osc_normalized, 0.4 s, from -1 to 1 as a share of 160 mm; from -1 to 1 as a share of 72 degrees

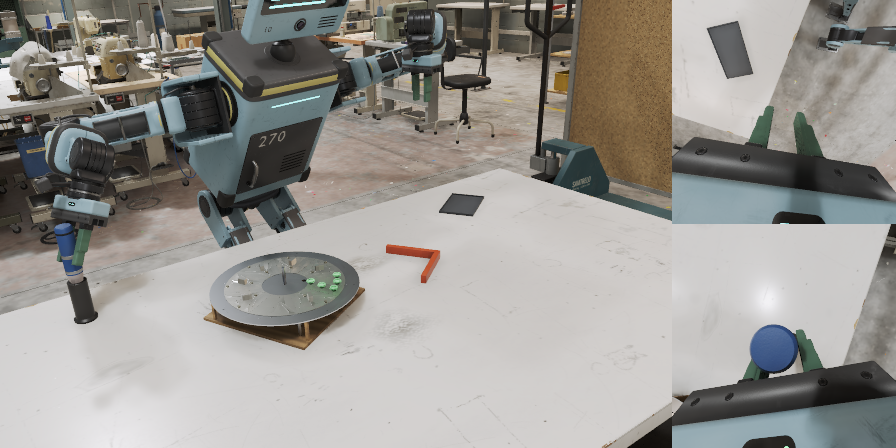R 311 -714 142, 18 -47 -86, -94 -34 -1, 34. L 345 331 286, 0 0 -100, -100 0 0, 30. Base. Camera 1489 -1026 645, -69 60 -39, 67 74 -6

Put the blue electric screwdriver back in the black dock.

[0.001, -0.010, -0.013, 0.002, 0.002, 0.000, -0.09, 0.000, 0.000, 0.000, 0.000, 0.000, 0.000, 0.46, 0.000, 0.000, 0.000]
